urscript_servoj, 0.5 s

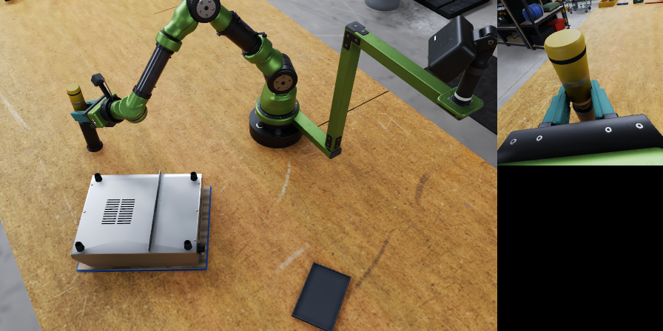R joints 23 35 15 108 -126 63 -60, 500 -247 143, 44 -80 -41, -87 -48 0, 36. Camera 634 804 997, -36 -55 -75, -83 56 -1
servoj([0.3929, 0.6087, 0.2639, 1.8795, -2.2049, 1.1007, -1.0538])
rq_move(158)

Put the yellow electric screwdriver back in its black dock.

servoj([0.3911, 0.6156, 0.2627, 1.8774, -2.2025, 1.0998, -1.0543])
rq_move(88)
